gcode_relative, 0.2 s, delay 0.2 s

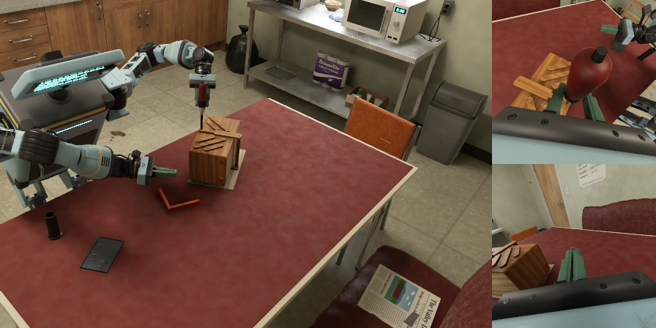R 512 193 211, 68 73 -11, 73 -68 0, 2. L 321 509 311, 52 -49 -69, -68 -73 0, 33. Base. Camera 1483 -586 1174, -51 63 -59, 73 68 8

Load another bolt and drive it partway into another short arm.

T1 G91 G1 X0.0 Y0.0 Z0.0 A0.0 B0.0 C0.0 S0.0
T2 G91 G1 X10.6 Y-15.5 Z22.6 A0.0 B0.0 C0.0 S22.6
